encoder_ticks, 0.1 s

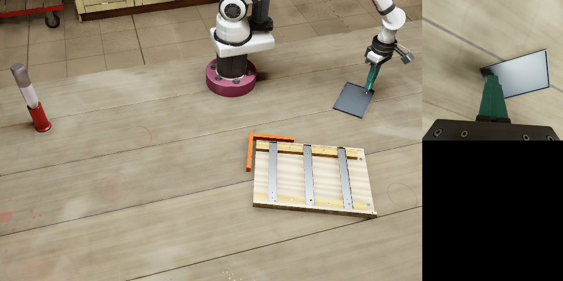R joints -66 48 91 -12 48 -149, 182 413 797, 0 0 -100, 38 -92 0, 0. Camera 1045 -352 1668, -65 18 -74, 26 97 0
1296,2591,3080,1906,2598,353,0

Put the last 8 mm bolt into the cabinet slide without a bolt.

1295,2594,3078,1906,2597,354,0
